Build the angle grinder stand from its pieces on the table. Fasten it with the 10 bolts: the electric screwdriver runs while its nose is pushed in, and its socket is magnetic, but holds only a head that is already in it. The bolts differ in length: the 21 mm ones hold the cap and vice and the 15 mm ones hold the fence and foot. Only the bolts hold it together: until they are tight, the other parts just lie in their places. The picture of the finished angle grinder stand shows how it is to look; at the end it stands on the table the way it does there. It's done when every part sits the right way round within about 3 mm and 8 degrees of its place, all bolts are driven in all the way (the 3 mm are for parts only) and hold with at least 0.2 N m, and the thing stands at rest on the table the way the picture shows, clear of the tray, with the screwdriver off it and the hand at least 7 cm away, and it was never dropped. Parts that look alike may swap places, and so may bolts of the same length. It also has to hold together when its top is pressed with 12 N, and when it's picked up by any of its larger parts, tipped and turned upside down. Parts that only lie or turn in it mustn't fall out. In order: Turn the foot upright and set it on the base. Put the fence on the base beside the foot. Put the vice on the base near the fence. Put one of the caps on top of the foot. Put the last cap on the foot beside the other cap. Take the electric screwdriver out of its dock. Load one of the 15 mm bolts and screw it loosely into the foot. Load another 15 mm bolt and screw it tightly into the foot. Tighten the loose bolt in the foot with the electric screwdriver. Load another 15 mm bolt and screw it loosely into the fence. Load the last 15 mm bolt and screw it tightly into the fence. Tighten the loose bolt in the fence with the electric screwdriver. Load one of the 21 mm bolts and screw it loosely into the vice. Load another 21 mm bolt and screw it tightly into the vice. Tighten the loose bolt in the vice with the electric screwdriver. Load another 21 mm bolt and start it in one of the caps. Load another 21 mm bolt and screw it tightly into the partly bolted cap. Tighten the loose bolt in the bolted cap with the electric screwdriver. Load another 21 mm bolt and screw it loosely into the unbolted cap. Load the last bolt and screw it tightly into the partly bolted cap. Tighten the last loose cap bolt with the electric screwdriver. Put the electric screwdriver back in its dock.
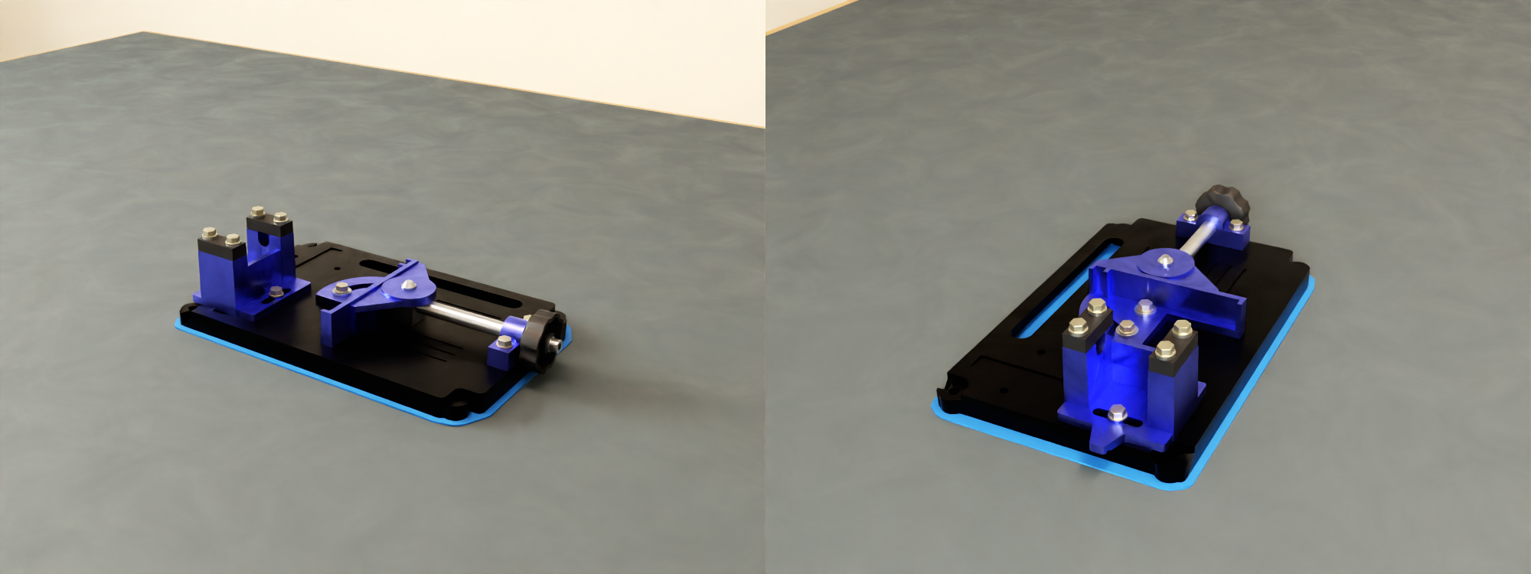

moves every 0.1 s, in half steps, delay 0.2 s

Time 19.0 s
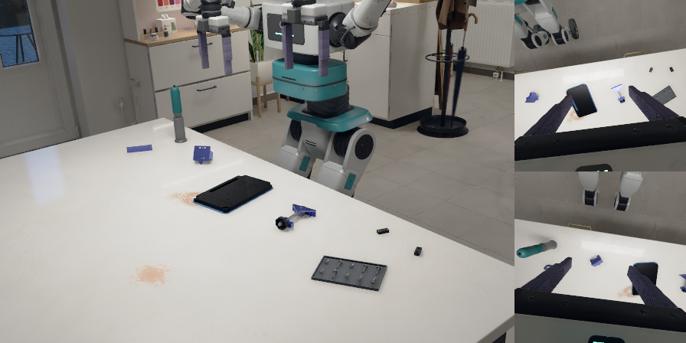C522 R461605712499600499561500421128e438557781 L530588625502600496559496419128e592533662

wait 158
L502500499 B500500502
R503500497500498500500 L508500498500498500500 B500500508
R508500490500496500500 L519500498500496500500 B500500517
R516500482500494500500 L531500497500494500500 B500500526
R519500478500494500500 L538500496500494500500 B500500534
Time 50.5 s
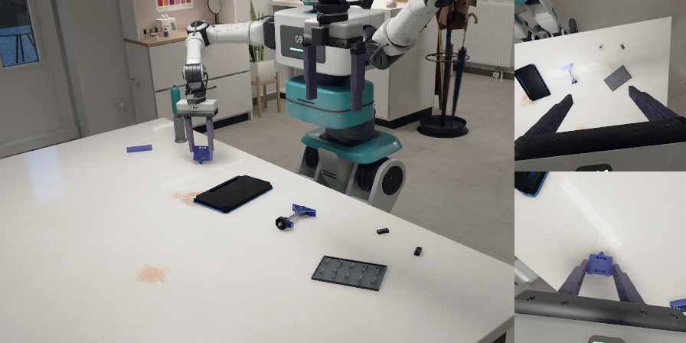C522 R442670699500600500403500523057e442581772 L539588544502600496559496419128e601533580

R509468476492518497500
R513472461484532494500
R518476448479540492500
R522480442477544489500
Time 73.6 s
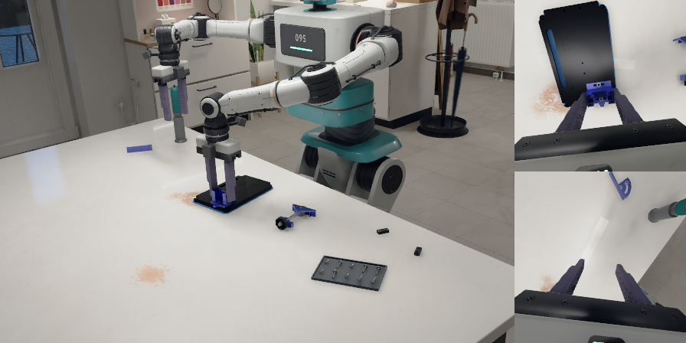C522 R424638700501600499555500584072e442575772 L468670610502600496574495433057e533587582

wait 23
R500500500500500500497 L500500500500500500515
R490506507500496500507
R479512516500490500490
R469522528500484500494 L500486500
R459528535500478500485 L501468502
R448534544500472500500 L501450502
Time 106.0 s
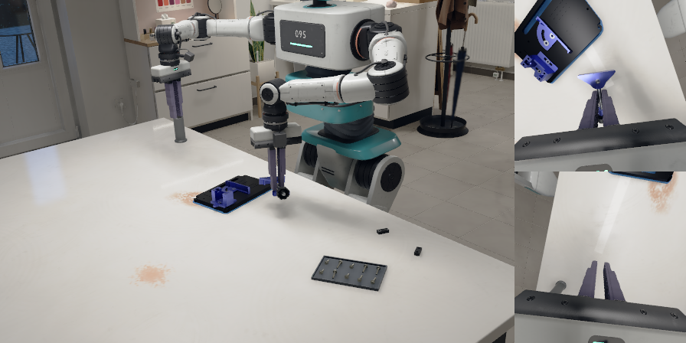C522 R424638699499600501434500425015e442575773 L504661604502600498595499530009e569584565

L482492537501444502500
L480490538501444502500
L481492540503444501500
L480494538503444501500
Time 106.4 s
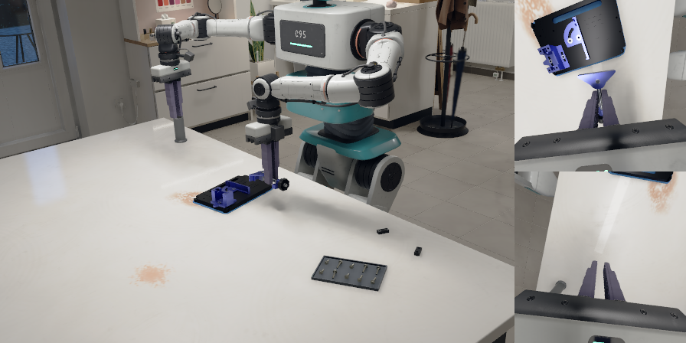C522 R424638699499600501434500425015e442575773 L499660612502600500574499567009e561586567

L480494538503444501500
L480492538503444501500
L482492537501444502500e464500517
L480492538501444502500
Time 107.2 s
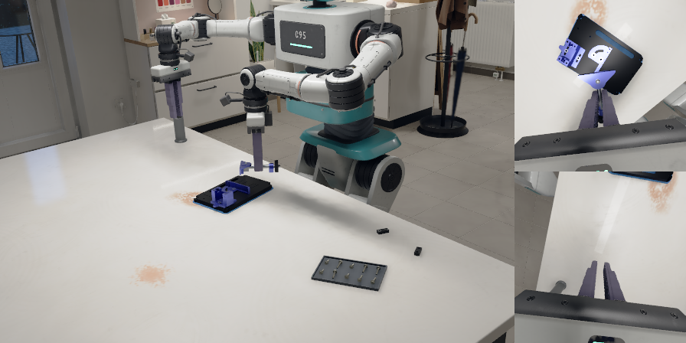C522 R424638699499600501434500425015e442575773 L488656628499600503498496600009e546589574

L480494538500444500500
L480494538500444500500
L482498537503444501500
L484506532503448501500
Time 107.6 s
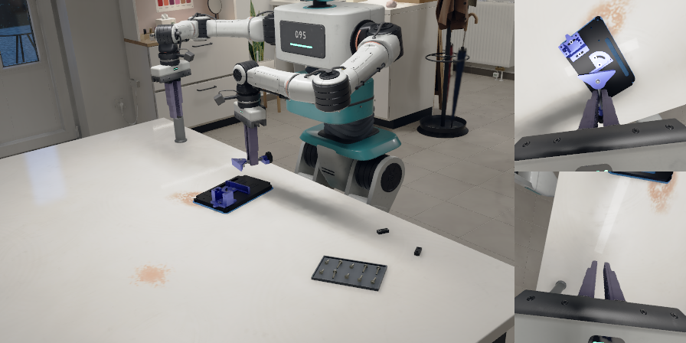C522 R424638699499600501434500425015e442575773 L484655635498600504456496590009e538590579

L488526521500466500500
L494546511500484500500
L498546505
L501534502
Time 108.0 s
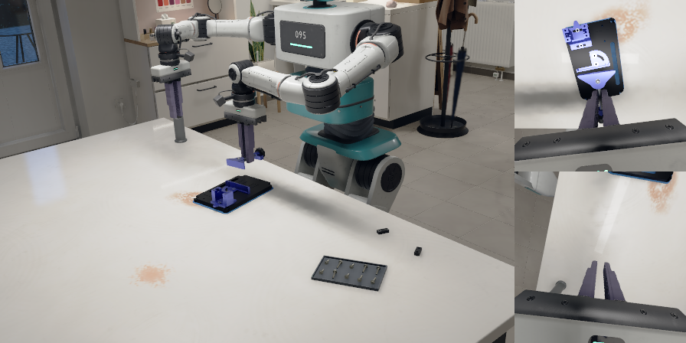C522 R424638699499600501434500425015e442575773 L480657640497600503427495569009e533593584

L501518502
hold
hold
L500498500500498500500
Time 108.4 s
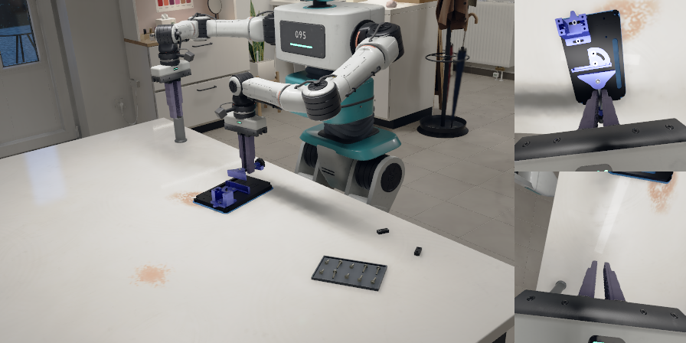C522 R424638699499600501434500425015e442575773 L480665641497600504426495567009e534597585

hold
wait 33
L499500498
L501504497
L501508497
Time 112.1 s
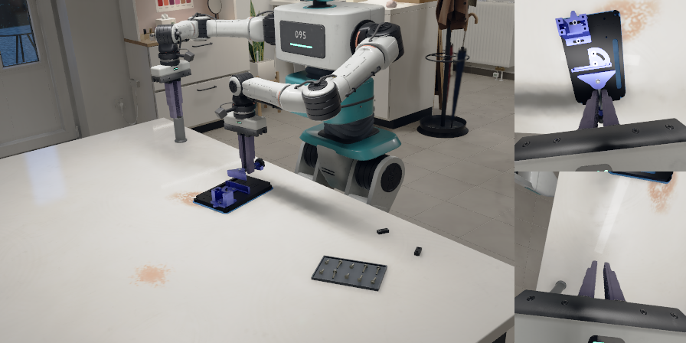C522 R424638699499600501434500425015e442575773 L480665641497600504425495566009e534597585

L501508497499500498500
L499508498
L500508500
L500508500498500501500
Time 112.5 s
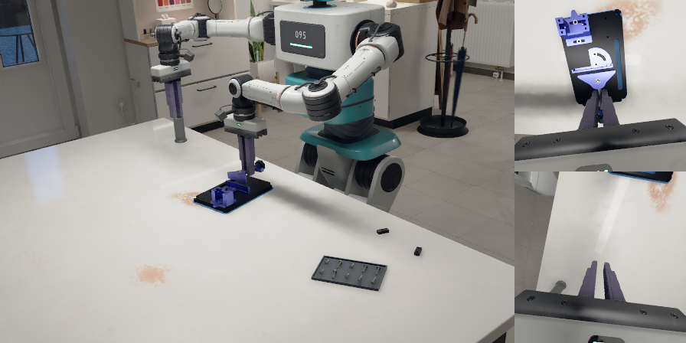C522 R424638699499600501434500425015e442575773 L480666641497600503425496566009e534598585

L502508499
L502506499
L499506498
L499506498
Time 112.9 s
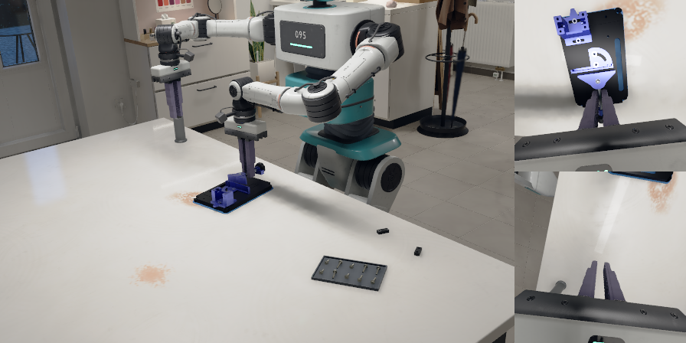C522 R424638699499600501434500425015e442575773 L480668641497600503425496566009e534599586

L500508500
L498508501
L497510499
L499510498
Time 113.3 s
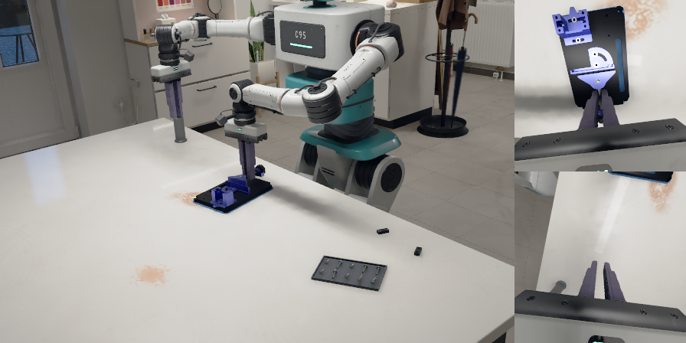C522 R424638699499600501434500425015e442575773 L480670640497600503425496566009e534599586

L499510498
L500510500
L500508500
L500508500
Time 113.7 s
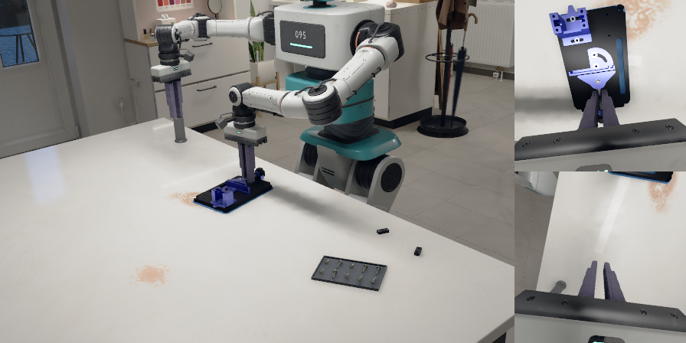C522 R424638699499600501434500425015e442575773 L480672640497600503425496566009e534600586

L502512499
L500498500
hold
hold
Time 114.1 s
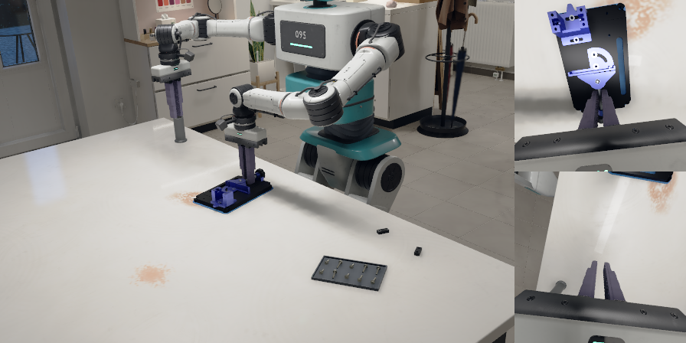C522 R424638699499600501434500425015e442575773 L480673640497600503425496566009e535601586

hold
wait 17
L501500497
L500500496
L498500496
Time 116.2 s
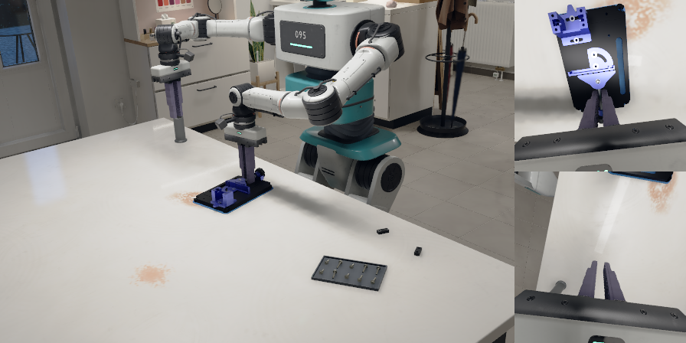C522 R424638699499600501434500425015e442575773 L480673640497600503425496566009e534601586

hold
hold
hold
hold
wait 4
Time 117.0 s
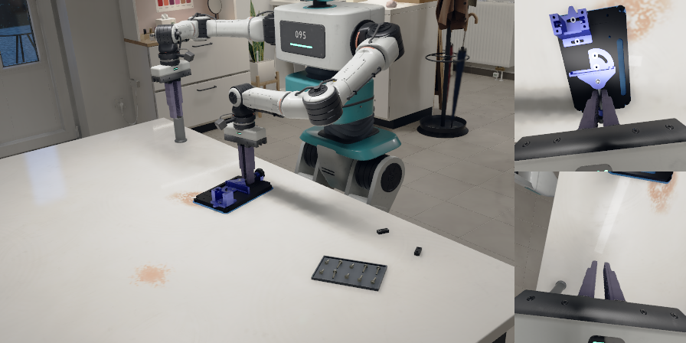C522 R424638699499600501434500425015e442575773 L480673639497600503425496566009e534601586

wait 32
L500500500500502500515
L500502500500502500513
hold
hold
hold
hold
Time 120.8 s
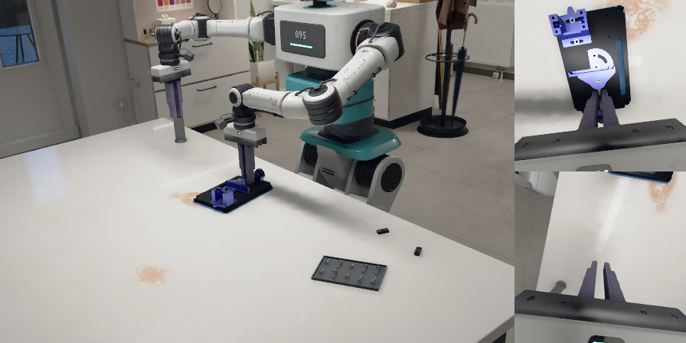C522 R424638699499600501434500425015e442575773 L479673640497600503426496567013e534601586

hold
L500488500
L500470500
L500452500
L501438497500500500504
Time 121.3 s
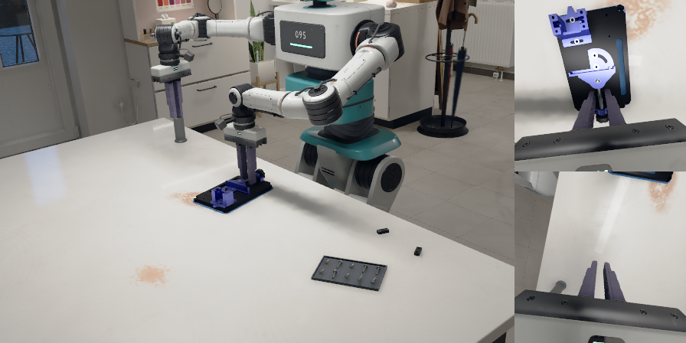C522 R424638699499600501434500425015e442575773 L480672640497600503426496567022e534600586

L517438484501506497500
L537448461499514498503
L556472441500520500500
L567496430500526500500
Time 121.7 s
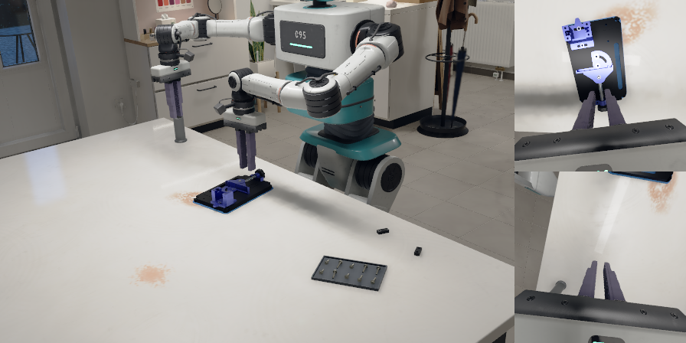C522 R424638699500600501434500425015e442575773 L481660638497600503427496568022e535595583

L572508423501528497500
L572510423501528497504
L573508424499526498500
L570508423499526498505
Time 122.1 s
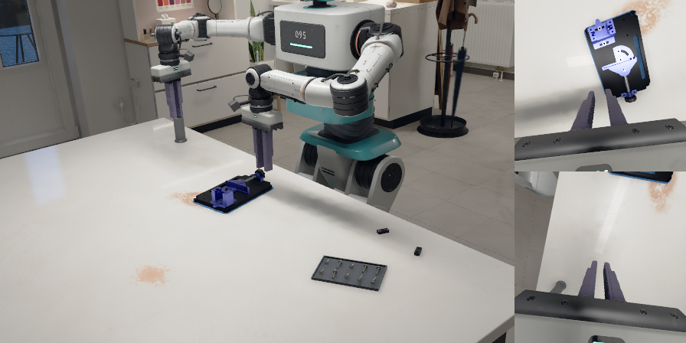C522 R424638699500600500434500425015e442575773 L495657624497600503441496580025e552592572

L570510423500528500500
L571512425500528500500
L572510427499526498500
L571508425499526498504
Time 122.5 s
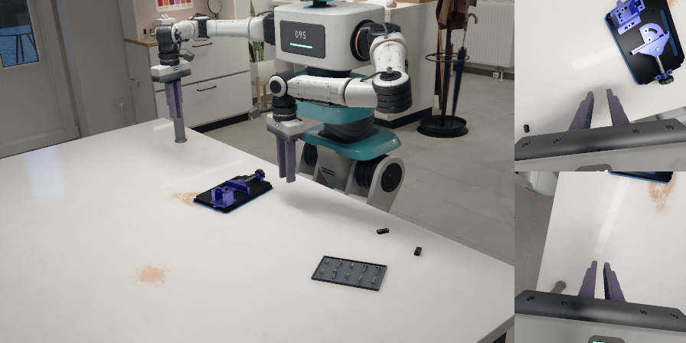C522 R424638699500600500434500425015e442575773 L510659608498600504459496591030e576589565

L571508425499528498500
L571508425500528500500
L571508425500528500500
L573508424499528498503
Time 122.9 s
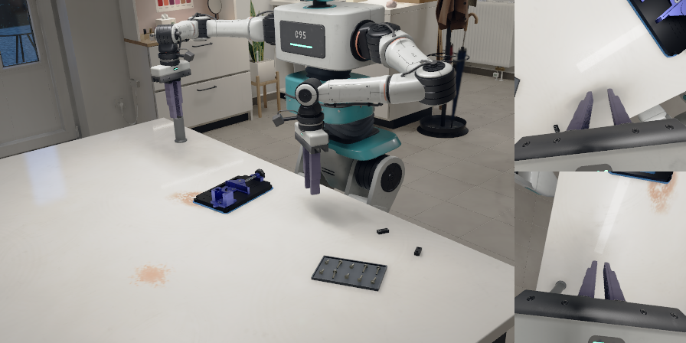C522 R424638699500600500434500425015e442575773 L526661592499600504478496598034e599585565

L573508424499526498500
L571510425500526500500
L571510425500528500500
L573508424499528498504
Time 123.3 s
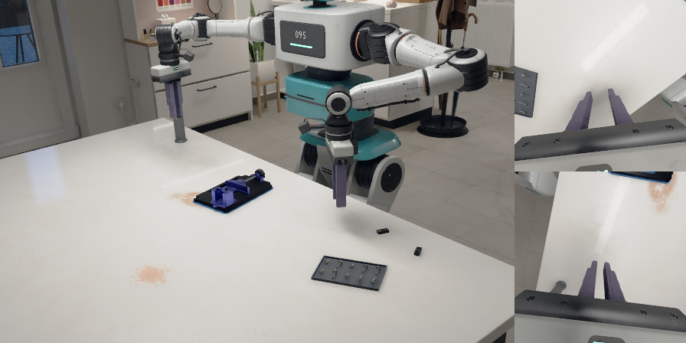C522 R424638699500600500434500425015e442575773 L543663576500600504499496600037e618580571

L573508424499528498500
L569508424498528501500
L569508426498528501500
L570508428500526500500e521496517
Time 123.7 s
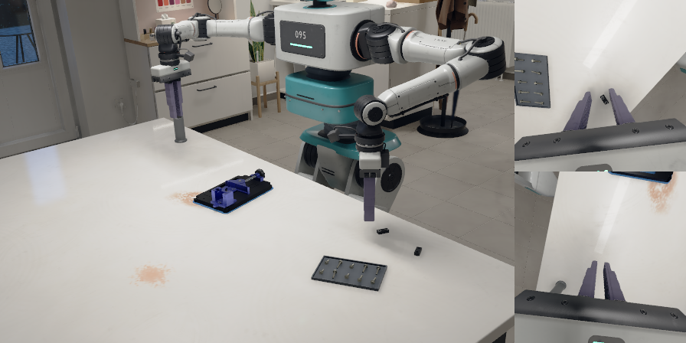C522 R424638699500600501434500425015e442575773 L559665560502600504519495598041e629575578

L562508434500524500500
L554506444499522498506
L542504457499516498500
L530504469497512499500
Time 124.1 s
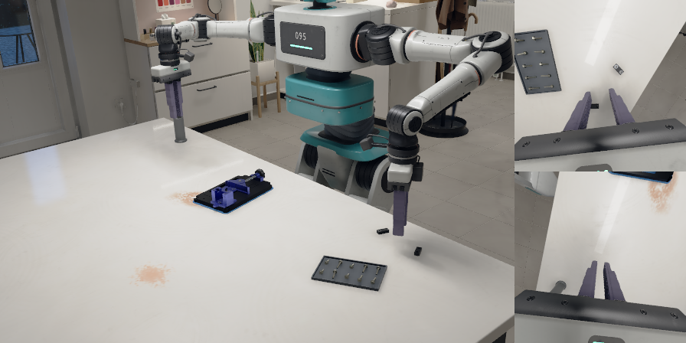C522 R424638699499600501434500425015e442576773 L574667544502600504538496592041e634574581

L516502482
L507500492500502500497
hold
hold
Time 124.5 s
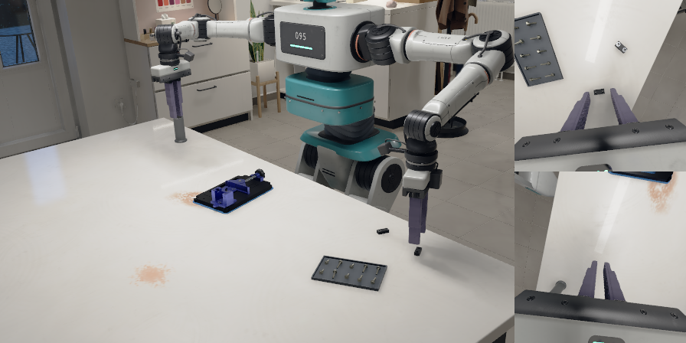C522 R424638699499600501434500425015e442576773 L581667537503600503547496588047e634573582

hold
hold
hold
hold
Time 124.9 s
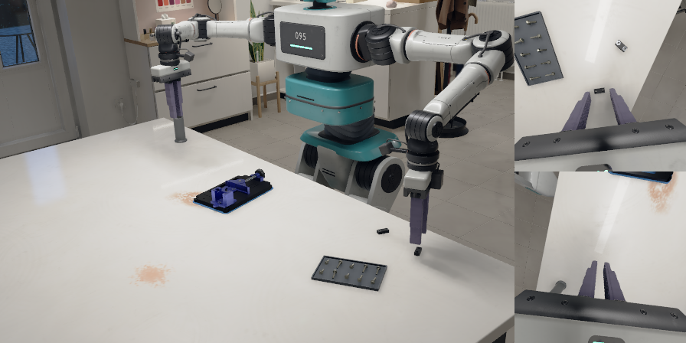C522 R424638699499600501434500425015e442576773 L581667537502600504547496588044e634573582

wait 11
L500502500501500502500
L500504500504500509500
L500506500508500518500
L500508500514500525500
L500510500517500532500
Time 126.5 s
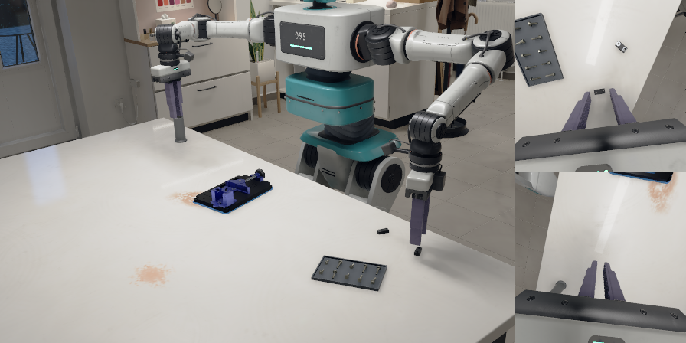C522 R424638699499600501434500425015e442576773 L581668537498600506547496588044e634573582

L499512498519500537500
L501510497521500541500
L499508498521500541500
L499508498518500538500
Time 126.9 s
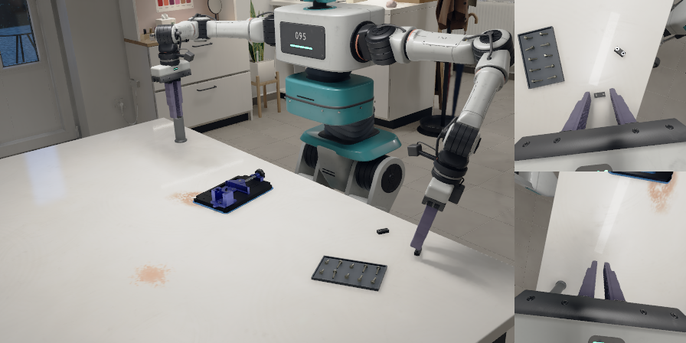C522 R424638699499600501434500425015e442576773 L582669537473594519548496588044e635573583

L500512500515500533500
L499514498511500524500
L498518496
L499518498
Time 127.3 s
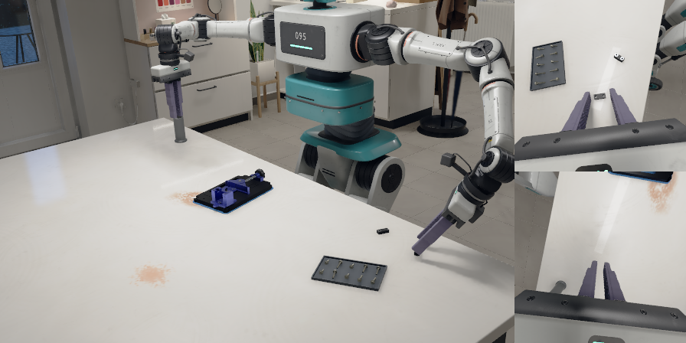C522 R424638699499600501434500425015e442576773 L583671536450581531549497587044e630577578

L500510500
L501504502
hold
hold
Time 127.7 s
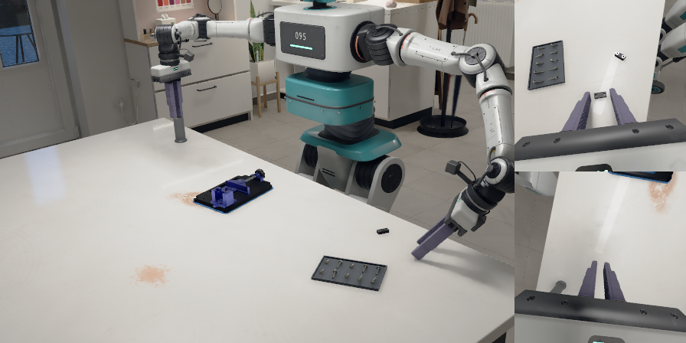C522 R424638699499600501434500425015e442576773 L582674536448579532549497587044e626580576

hold
L500502500500500500460
L500502500500500500460
L500502500500500500460
L501502502495500489500
L499500503488500475466
L499500503483500468500
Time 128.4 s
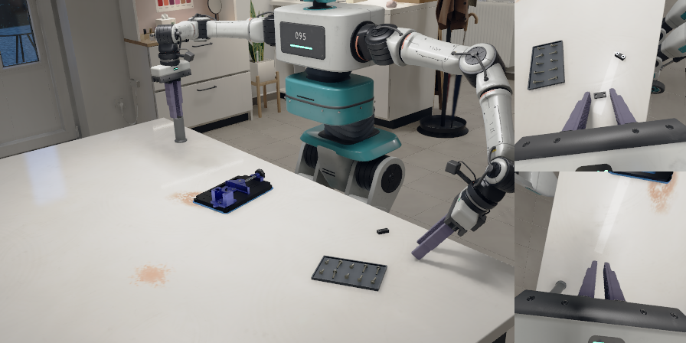C522 R424638699499600501434500425015e442576773 L582674536448579532549497587034e627580576

L498498501482500466500
L500498500482500466500
L497498499482500466500
L497496499482500466500
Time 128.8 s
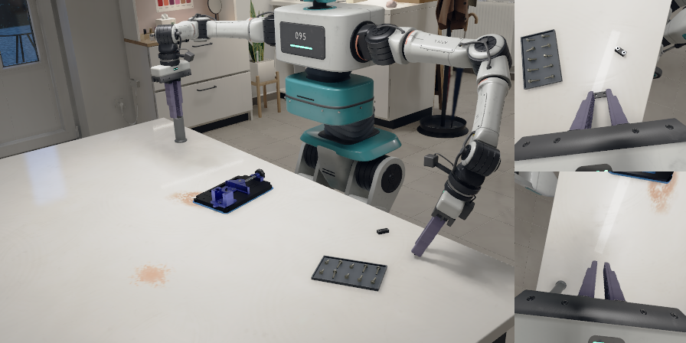C522 R424638699499600501434500425015e442576773 L582674537467592522548496587028e633575580

L497496499482500466500
L500498500482500466500
L500500500482500466500
L499500498481500465500
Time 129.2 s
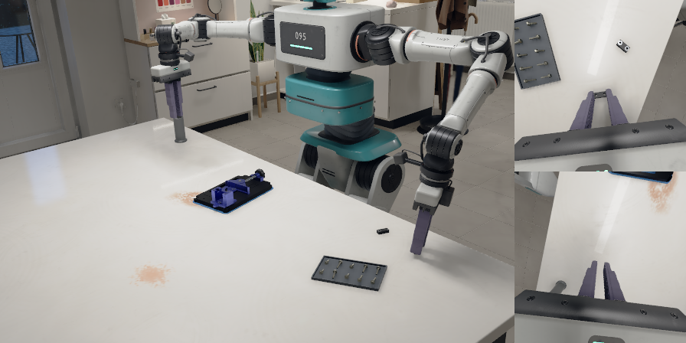C522 R424638699499600501434500425015e442576773 L581674537492599509547496588028e633574581

L500502500481500465500
L500502500481500465500
L500502500484500465500
L499500498484500465500
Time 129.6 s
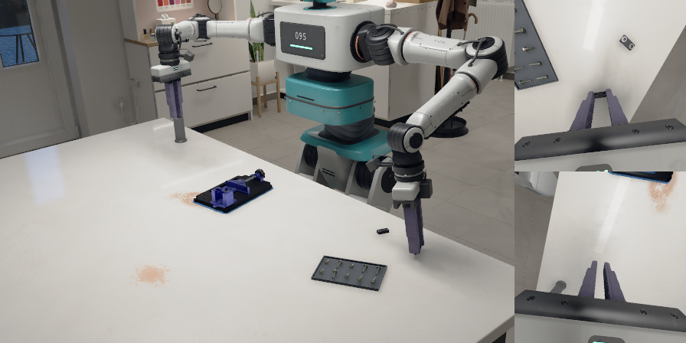C522 R424638699499600501434500425015e442576773 L581675537518598495546496588028e629577577

L500500500481500465500
L500502500481500465500
L498504501482500466500
L498504501487500477500
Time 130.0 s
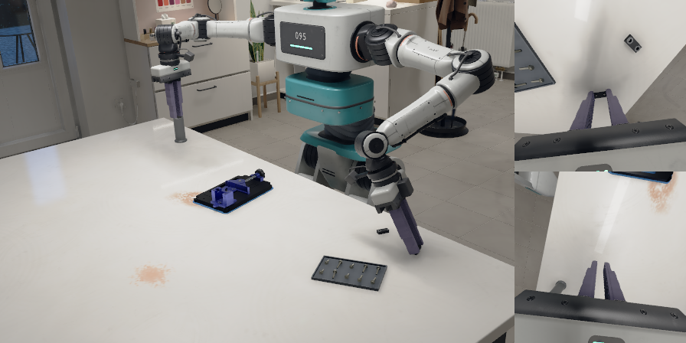C522 R424638699499600501434500425015e442576773 L581676537542589483545496589028e619583572

L500500500
L503500501499500498500
hold
hold
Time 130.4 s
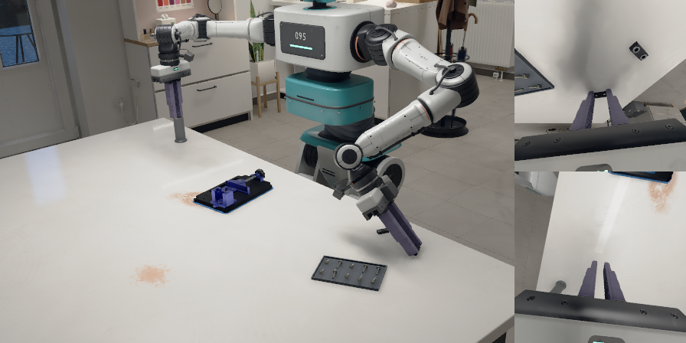C522 R424638699499600501434500425015e442576773 L581677537557578475545497589028e610589569

L500502500
L500504500
L500506500502500499500
hold
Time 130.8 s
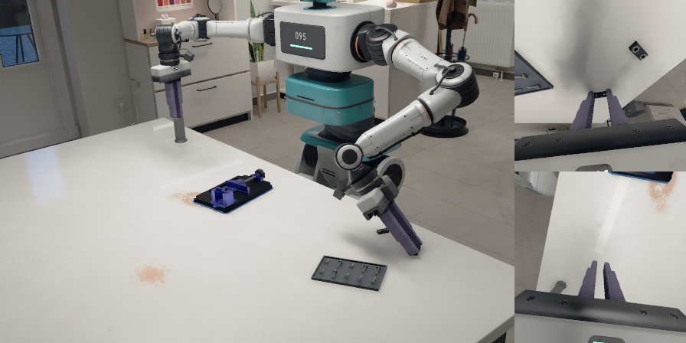C522 R424638699499600501434500425015e442576773 L581677537557578475544497590028e610589569

L500500500
L500500500499500503500
hold
hold
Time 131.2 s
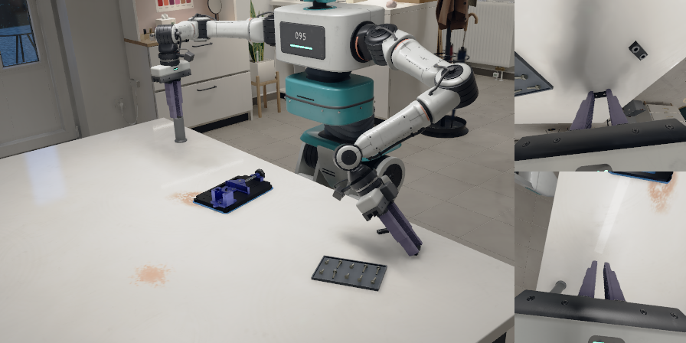C522 R424638699499600501434500425015e442576773 L581677537557578475545496589028e610589569

hold
hold
L500502500500500500517
hold
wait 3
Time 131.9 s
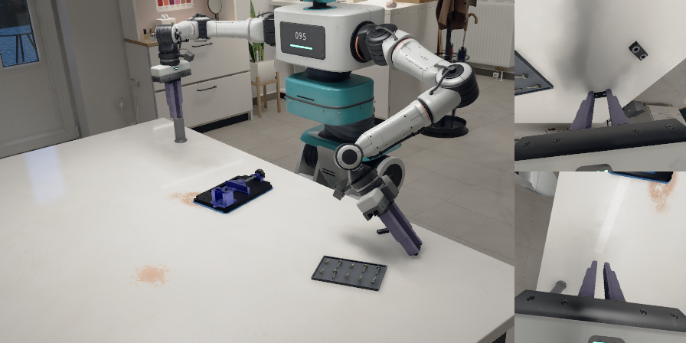C522 R424638699499600501434500425015e442576773 L581677537557578475544497590031e610589569

L500500500
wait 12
L500500500501500502500
L500500500506500508500
L500500500510500517500
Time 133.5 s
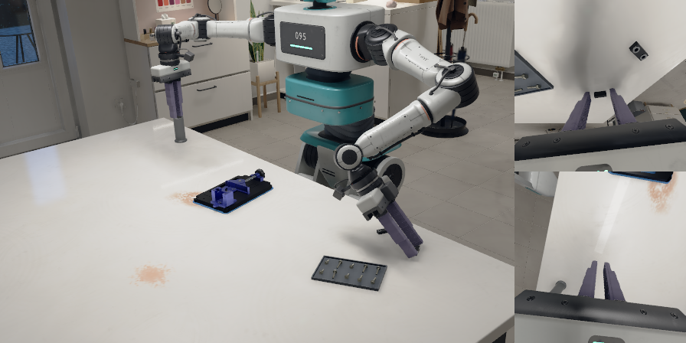C522 R424638699499600501434500425015e442576773 L581677537557578475544497590045e610589569

L500502500514500526500
L502502499519500535500
L503502501524500542500
L500498500525502546500
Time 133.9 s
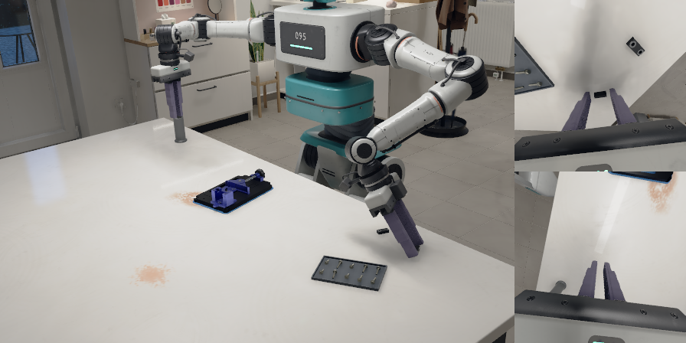C522 R424638699499600501434500425015e442576773 L581677537544588482545495589045e616585571

L500496500524502548500
L498494501525500550500
L500494500527500549500
L500492500527500549500
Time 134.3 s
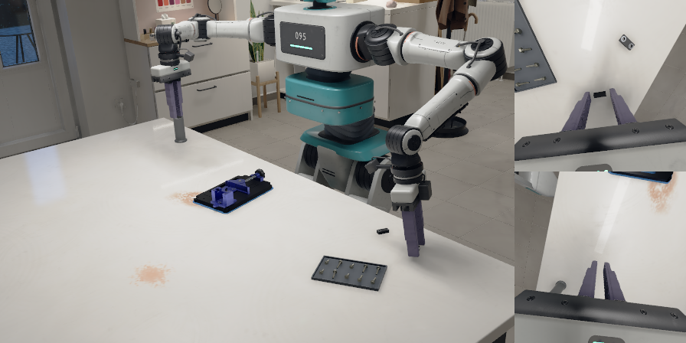C522 R424638699500600501434500425015e442576773 L581675537511599500548495588045e629577577

L498492501524502548500
L498490501523502545500
L498494501520500539500
L497500499514500531500
